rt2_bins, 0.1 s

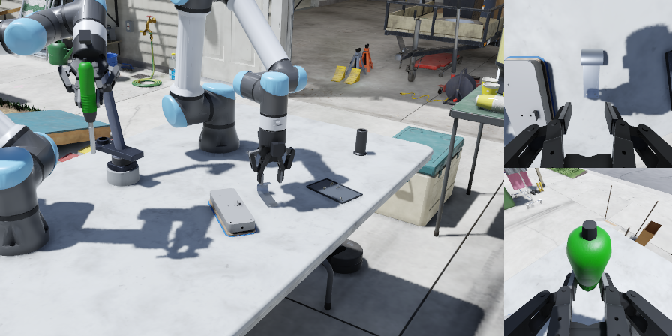R 284 -340 402, 56 -57 -60, -71 -70 1, 31. L 463 136 90, 0 -1 -100, 62 79 -1, 50. Camera 1243 -1134 758, -51 76 -40, 83 56 2

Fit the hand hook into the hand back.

0 128 128 128 128 128 128 190 128 128 128 128 128 128 106
